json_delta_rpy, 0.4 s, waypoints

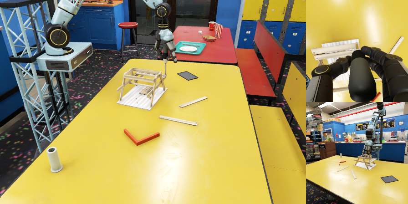R 692 129 238, 4 -1 -100, 90 -43 4, 24, tips 0 -22 175, 30 18 177, 0 25 178, -30 95 177. Base. Camera 826 -1326 729, -12 86 -49, 99 14 -1

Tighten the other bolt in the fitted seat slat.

{"arm": {"position": {"x": -0.7, "y": -0.5, "z": -3.1}, "rotation": {"roll": -0.1, "pitch": 0.1, "yaw": 0.0}, "grip": 0.06, "thumb": {"thumb_x": 0.0, "thumb_y": 22.6, "thumb_z": -9.6}, "index": {"index_x": 0.0, "index_y": -18.9, "index_z": -7.9}, "middle": {"middle_x": 0.0, "middle_y": -21.6, "middle_z": -7.9}, "ring": {"ring_x": 0.0, "ring_y": -0.3, "ring_z": 0.1}}, "base": {"forward": 0.0, "left": 0.1, "turn_left": 0.0}}
